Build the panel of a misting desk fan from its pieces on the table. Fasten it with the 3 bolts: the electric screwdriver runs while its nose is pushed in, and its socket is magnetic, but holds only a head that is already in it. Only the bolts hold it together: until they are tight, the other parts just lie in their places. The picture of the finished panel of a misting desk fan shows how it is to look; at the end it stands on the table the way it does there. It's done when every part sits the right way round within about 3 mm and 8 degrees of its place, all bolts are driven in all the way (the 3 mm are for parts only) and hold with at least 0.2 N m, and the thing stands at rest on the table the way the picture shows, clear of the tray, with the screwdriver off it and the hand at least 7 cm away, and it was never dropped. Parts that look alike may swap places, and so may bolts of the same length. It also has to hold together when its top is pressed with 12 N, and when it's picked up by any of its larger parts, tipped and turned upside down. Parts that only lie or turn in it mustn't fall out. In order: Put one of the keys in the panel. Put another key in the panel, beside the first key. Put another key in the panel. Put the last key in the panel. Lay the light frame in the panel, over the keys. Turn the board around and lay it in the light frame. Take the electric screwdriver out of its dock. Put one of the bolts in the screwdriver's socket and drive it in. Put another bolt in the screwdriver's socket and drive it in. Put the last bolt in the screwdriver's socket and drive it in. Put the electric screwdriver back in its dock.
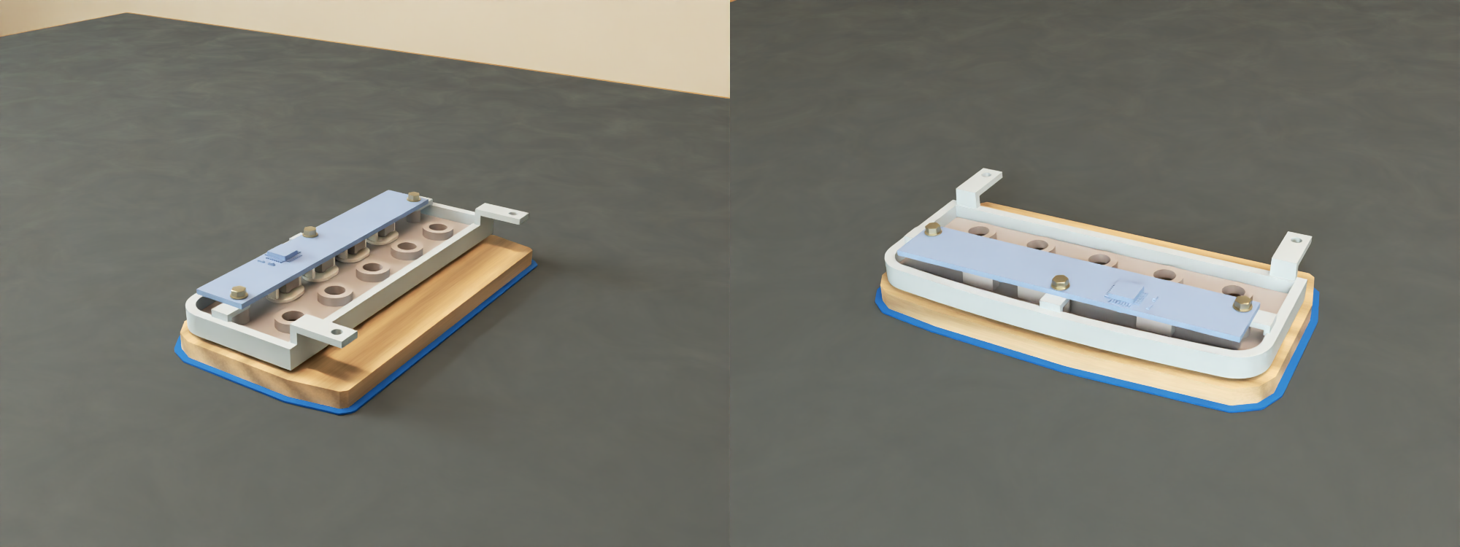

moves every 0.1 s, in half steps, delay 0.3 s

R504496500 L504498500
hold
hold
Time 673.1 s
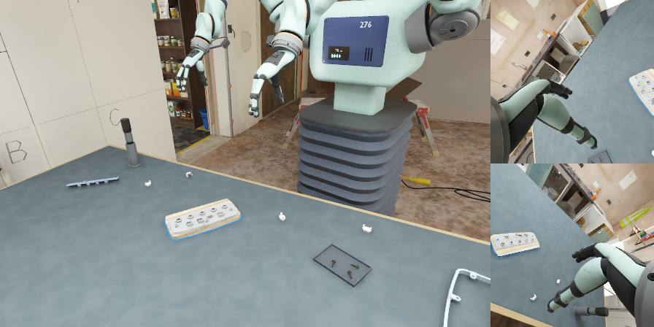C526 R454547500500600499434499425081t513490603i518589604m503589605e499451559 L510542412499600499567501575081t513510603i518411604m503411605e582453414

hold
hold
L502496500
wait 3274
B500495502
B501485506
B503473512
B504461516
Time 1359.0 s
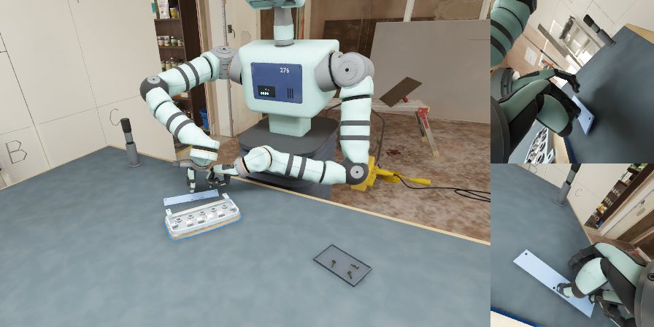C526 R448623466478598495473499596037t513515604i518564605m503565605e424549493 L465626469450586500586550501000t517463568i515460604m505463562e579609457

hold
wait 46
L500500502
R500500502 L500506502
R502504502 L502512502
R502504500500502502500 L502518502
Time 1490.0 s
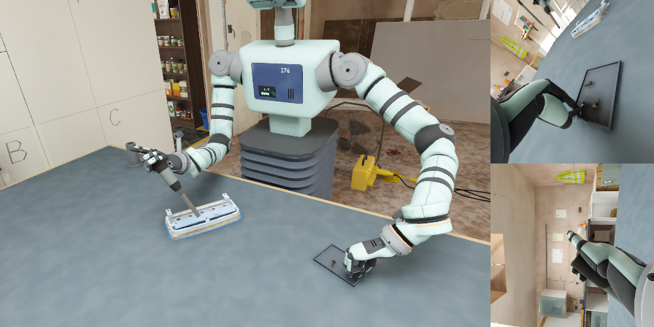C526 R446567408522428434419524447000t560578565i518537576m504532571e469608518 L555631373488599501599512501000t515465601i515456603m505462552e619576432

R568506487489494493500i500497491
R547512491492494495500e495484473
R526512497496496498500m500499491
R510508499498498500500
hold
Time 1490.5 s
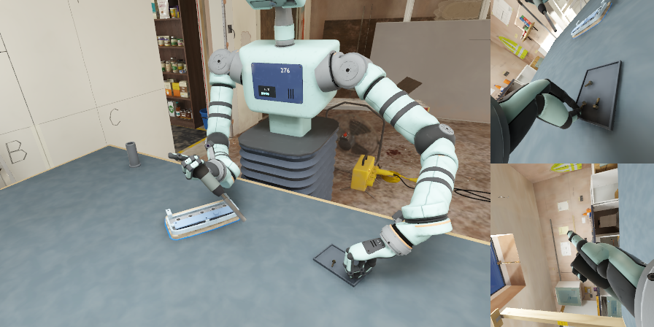C526 R470568402521418446425522437000t560578565i518536575m504531569e468604511 L555631373488599501599512501000t515465601i515456603m505462552e619576432

R500498502i500498491
R500496504m501499491
hold
hold
Rm500499491
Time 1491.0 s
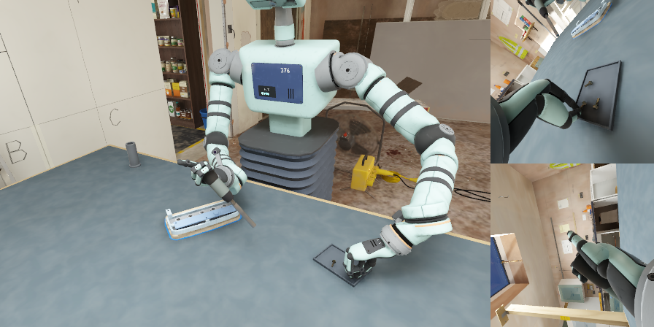C526 R474570401521417448427521435000t560578565i518535575m504529568e467603508 L555631373488599501599512501000t515465601i515456603m505462552e619576432

Lt500499500i500502499m500500501
Lt499510504i499488504m500500502
Rm500500491 Lt498529505i498469504m500501506
Lt498543502i498458500m500501508
Lt497545499i499462497
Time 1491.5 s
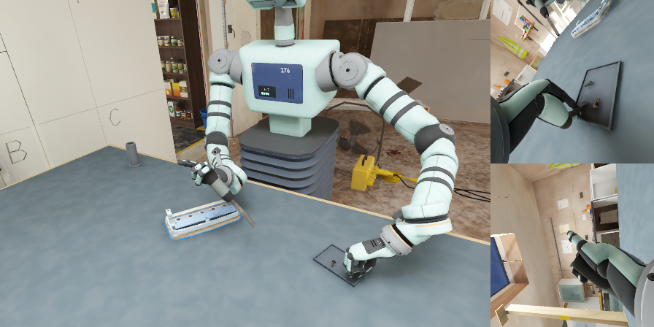C526 R474570401521417448427521435000t560578565i518535574m504528568e467603509 L555631373488599501599512501000t515465601i515456603m505462552e619576432

Lt494543494i499469494m500500505
Lt491537489i500491498
Lt491529487i500499500
Lt493520489i500503501
hold
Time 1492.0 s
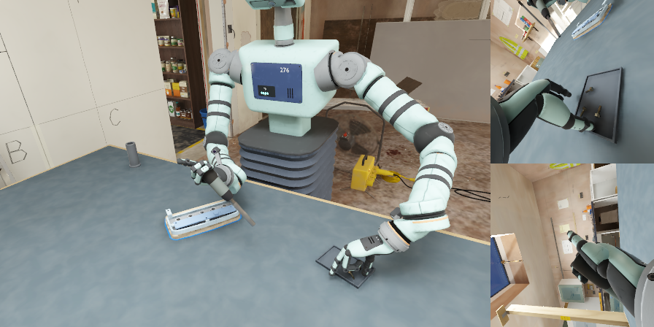C526 R473570402521417449427521435000t560578565i518535574m504528568e467603508 L554630374488599500599512501050t518499606i513411604m505463561e619575432

Lt497506497
Lt499496502
Lt501489506
Lt502488505
Lt503488506
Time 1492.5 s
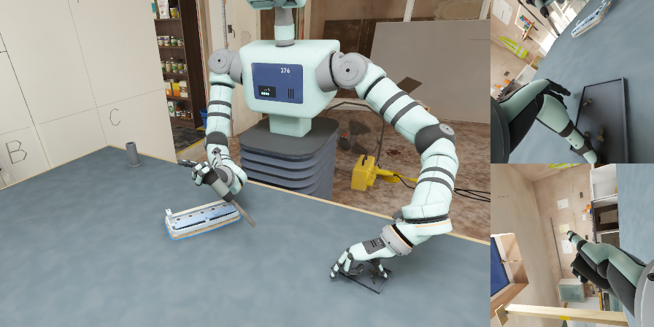C526 R474570401521417448427521435000t560578565i518535574m504528568e467603509 L555631373488599501599512501077t510526595i513411604m505463562e619576432

Lt502490504
Lt502491504
Lt501490503i500509500
Lt501488501i500516492
Lt501486497i500517488
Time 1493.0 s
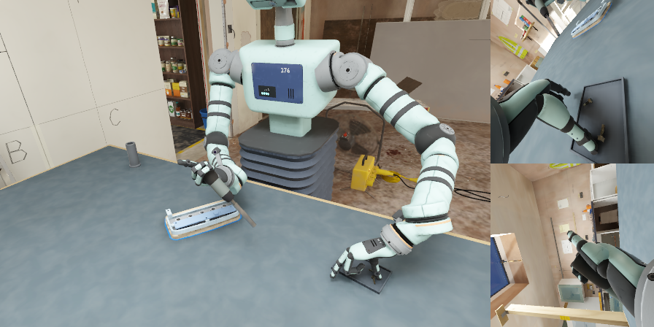C526 R474570402521417448427521435000t560578565i518535574m504528568e467603509 L555631373488599501599512501065t512515601i513411603m505463562e619575432

Lt500487495i500512488
Li501510494
Lt499498493i501510498
Lt499500490i501511500
Lt500496488i502512500
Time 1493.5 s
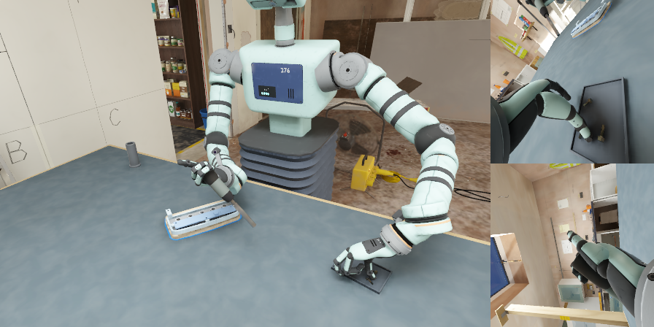C526 R474570401521417448427521436000t560578565i518535574m504528568e467603509 L555631373488599501599512501038t514498602i513431593m505463562e619575432

Lt500493492i501510500
Lt501489495i501505500
Lt501489497i500503500
Lt501490499
Lt501490500
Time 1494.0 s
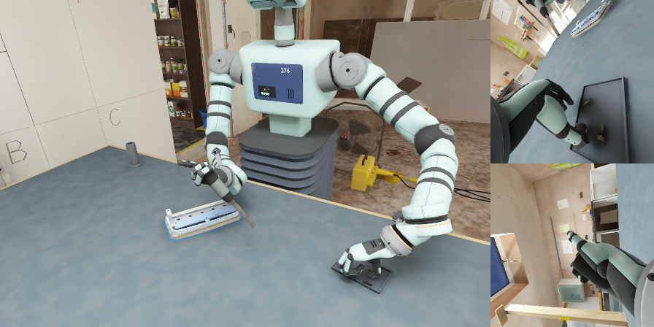C526 R474570401521417448427522436000t560578565i518535574m504528567e467603509 L555632373488599501599512501024t513492593i515447592m505463562e619576432

Lt501491500
Lt500498499i501505498m500500499
Lt500493496i502511494m500500497
Lt502486492i504516489
Lt502486493i503512492m500500497
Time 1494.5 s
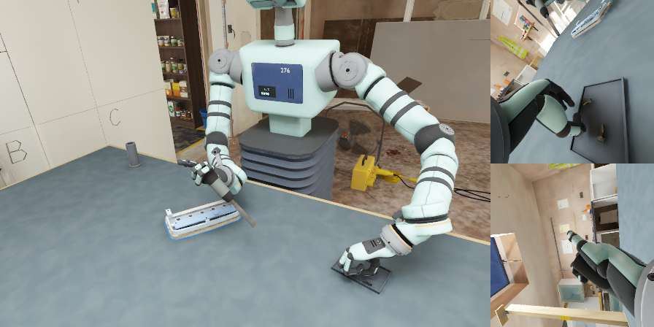C526 R474570401521417448427521435000t560578565i518535574m504528567e467603509 L555631373488599501599512501007t514476591i515449592m505463562e619576432

Lt500505503i498490505m500500502
Lt499503504m500500502
hold
Lm500500502
Li500499501m500500501
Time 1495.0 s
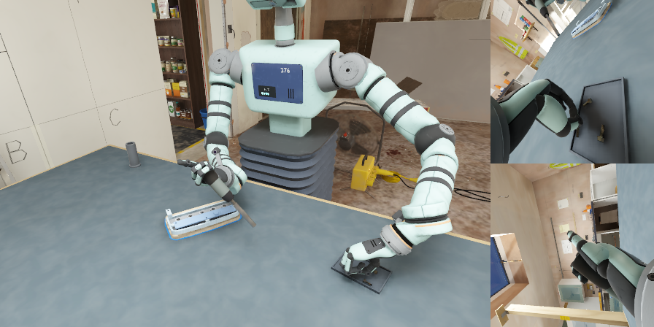C526 R474570402521417448427521435000t560578565i518535574m504528567e467603509 L555631373488599501599512501000t515468587i517458587m505463559e619576432

hold
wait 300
L500496504500502498500
L499498508500506496500
L499500512499514494500
L496502518499520492500
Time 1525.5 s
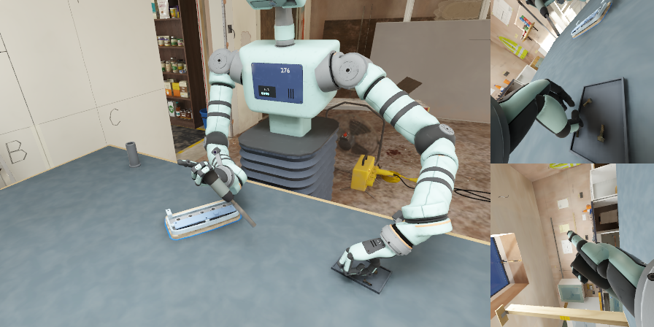C526 R474570401521417448427521435000t560578565i518535574m504528567e467603509 L555631373488599501599512501003t514472591i515449592m505463562e619576432

L496504520499524492500
L496504520499524492500
L498504518499518492500
L499506512499512494500
L499506508
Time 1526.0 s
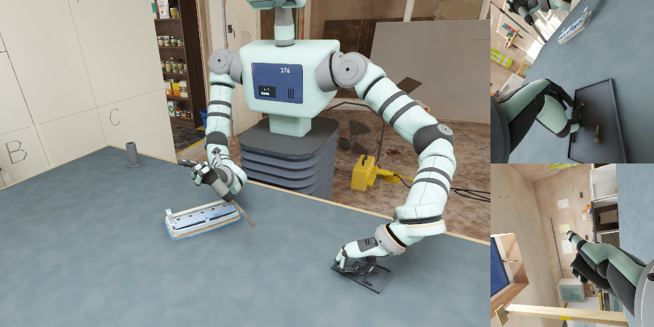C526 R474570401521417448427521436000t560578565i518535574m504528567e467603509 L554633376494600501599506484003t514472591i515449592m505463562e617575430

L498502504500502498500
L500500502
L500500502500500500500
hold
hold
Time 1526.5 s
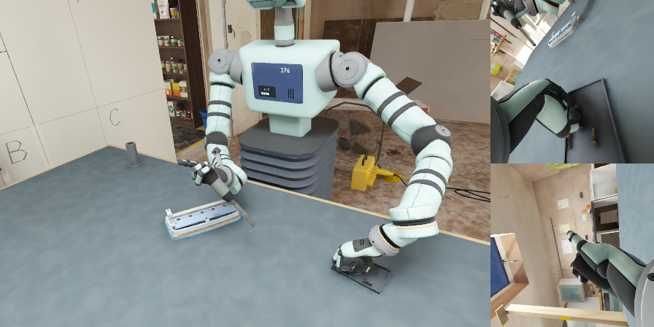C526 R474570402521417448427521435000t560578565i518535574m504528567e467603509 L554635378498600501597502476002t514471591i515450591m505463562e615575429

hold
Lt501500500i499499501
Lt501499500i500501501
Lt501498499i500501499
Lt500496498i500504498m500500498
Lt501494497i501505497m500500497
Lt500495498
Lm500500497
Li500503500
Lt500497499m500500497
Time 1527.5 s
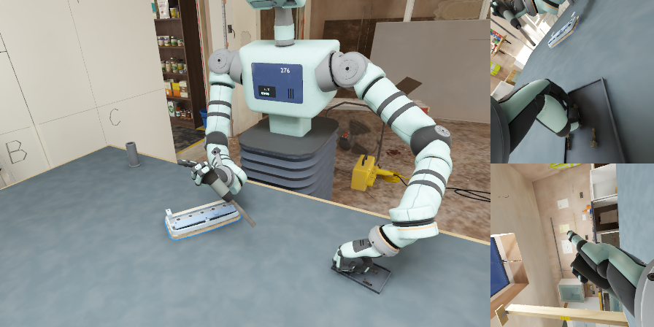C526 R474570401521417448427521436000t560578565i518535574m504528567e467603509 L554635378498600501597502476000t515468589i516453590m505463560e615576429

hold
Lt501496499i501504499m500500497
hold
Li501504498m500500498
Lm500499498
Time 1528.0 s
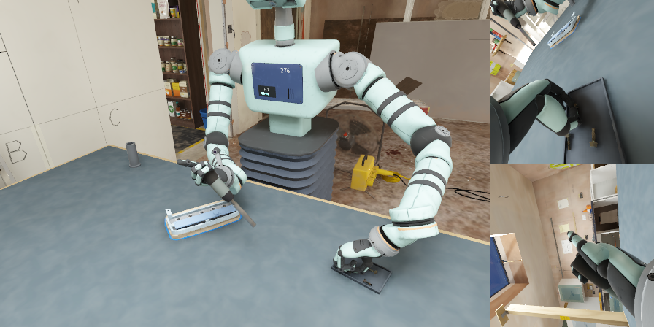C526 R474570402521417448427521435000t560578565i518535574m504528567e467603509 L554635378498600501597502476000t515467589i516454590m505463557e615575429

hold
hold
hold
hold
hold
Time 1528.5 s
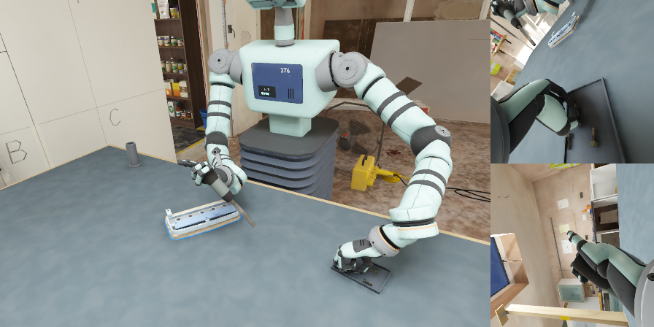C526 R474570402521417448427521435000t560578565i518535574m504528567e467603509 L554635378498600501597502476000t515466589i516455590m505462553e615575429

Li500505498
hold
hold
hold
hold
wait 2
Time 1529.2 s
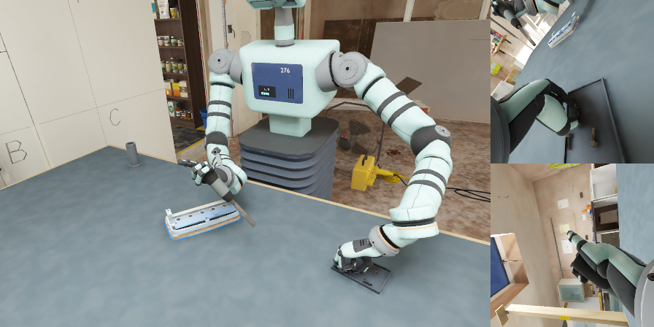C526 R474570402521417448427521435000t560578565i518535574m504528567e467603509 L554635378498600501597502476000t515466589i516455591m505462553e615575429

hold
hold
hold
hold
hold
hold
hold
hold
hold
hold
Lt500496499
hold
hold
Li501505497
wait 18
L500496502
R500496504498502500500 L500494502
R500496504494506499500 L500490502
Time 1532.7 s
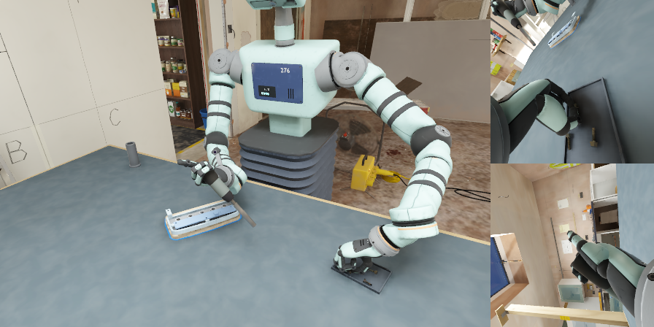C526 R474570402521417448427521435000t560578565i518535574m504528567e467603509 L554635378498600501597502476000t515466589i516455591m505462553e615575429

R499494506492506499500e498492486 L498488502502498500500
R499494506492506499500 L496484502504496500500
R499494506494508499500e498488484 L494480501506492499500
R502494504494508499500i501498491m501500491 L490478501510488497500
R502494504494506499500 L486474500514484498500
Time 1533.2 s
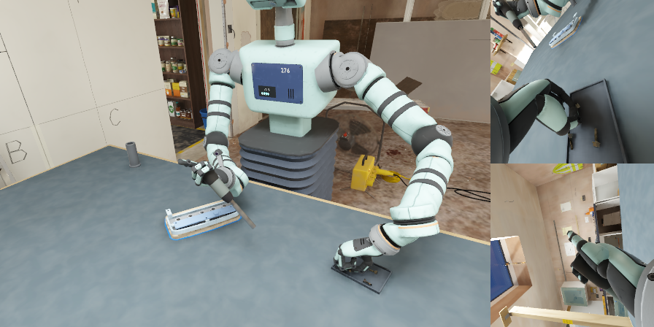C526 R474570402519415451424519437000t560578565i517535574m504528567e467602507 L554634378498600503597502477000t515466590i516455591m505462553e615575429

R500494504e493492487 L484472498516480500500
R498494504498502500500i500498491m500500491 L482470496518478500500
L480470496522476498500
L478472498522476498500
L478474500522476502500
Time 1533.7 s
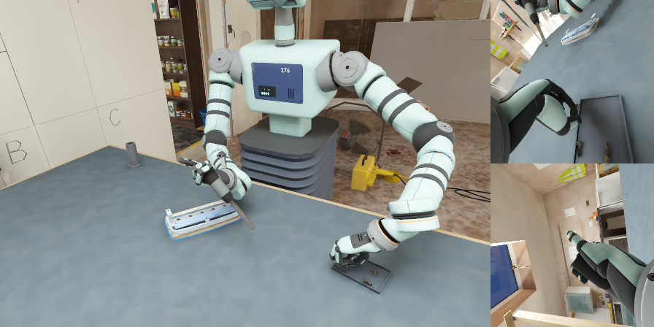C526 R474570402517413454421516441000t560578565i518534574m504528567e466600505 L551628377499599515600503492000t515466590i516455591m505462553e614572427

Rm501500491 L480478498522474502500
L480482498522474502500
L478484498522474504500
L478488498521474506500
L480492500521476508500
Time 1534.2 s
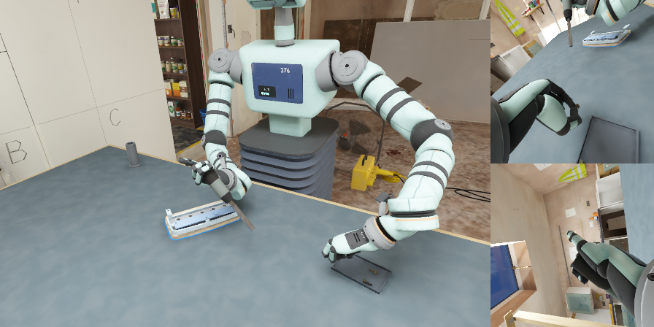C526 R473570403517413454421516441000t560578565i518534574m504528567e466600504 L545622377493593535599502517000t515466590i516455591m505462553e611569423

L482496500521476508500
L482498500521474508500
L482498500519474510500
L482496500519474512500
L482494500519474512500
